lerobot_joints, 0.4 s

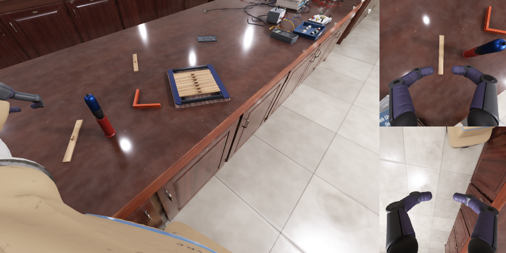R joints 136 37 -128 88 -84 34 50, 414 -366 298, 0 0 -100, 17 99 0, 39, tips 0 -28 130, 0 27 131. L joints 131 28 82 124 75 -1 -116, 184 633 231, 37 25 -90, 66 -75 6, 32, tips 0 25 129, 0 -24 130. Torso joints 479. Base. Head 28 50. Camera 90 37 584, 56 30 -77, 47 -88 0
{"right_j1.pos": 136.3, "right_j2.pos": 37.3, "right_j3.pos": -128.2, "right_j4.pos": 87.9, "right_j5.pos": -83.8, "right_j6.pos": 34.4, "right_j7.pos": 50.4, "right_grip.pos": 31, "right_thumb_x.pos": 0.0, "right_thumb_y.pos": -28.0, "right_thumb_z.pos": 130.2, "right_index_x.pos": 0.0, "right_index_y.pos": 27.2, "right_index_z.pos": 130.7, "left_j1.pos": 130.9, "left_j2.pos": 28.5, "left_j3.pos": 81.9, "left_j4.pos": 124.5, "left_j5.pos": 75.2, "left_j6.pos": -0.9, "left_j7.pos": -116.0, "left_grip.pos": 26, "left_thumb_x.pos": 0.0, "left_thumb_y.pos": 24.8, "left_thumb_z.pos": 129.5, "left_index_x.pos": 0.0, "left_index_y.pos": -24.1, "left_index_z.pos": 130.0, "t1.pos": 479.4, "forward.pos": 0.0, "left.pos": 0.0, "turn_left.pos": 0.0, "pan.pos": 28.0, "tilt.pos": 50.1}

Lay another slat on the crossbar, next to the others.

{"right_j1.pos": 136.3, "right_j2.pos": 37.3, "right_j3.pos": -128.2, "right_j4.pos": 88.0, "right_j5.pos": -83.8, "right_j6.pos": 34.4, "right_j7.pos": 50.4, "right_grip.pos": 31, "right_thumb_x.pos": 0.0, "right_thumb_y.pos": -28.2, "right_thumb_z.pos": 130.2, "right_index_x.pos": 0.0, "right_index_y.pos": 27.2, "right_index_z.pos": 130.6, "left_j1.pos": 123.5, "left_j2.pos": 31.6, "left_j3.pos": 95.3, "left_j4.pos": 110.1, "left_j5.pos": 65.5, "left_j6.pos": 4.2, "left_j7.pos": -76.2, "left_grip.pos": 17, "left_thumb_x.pos": 0.0, "left_thumb_y.pos": 23.6, "left_thumb_z.pos": 130.2, "left_index_x.pos": 0.0, "left_index_y.pos": -23.4, "left_index_z.pos": 130.6, "t1.pos": 479.7, "forward.pos": 0.0, "left.pos": 0.0, "turn_left.pos": 0.0, "pan.pos": 28.0, "tilt.pos": 50.1}
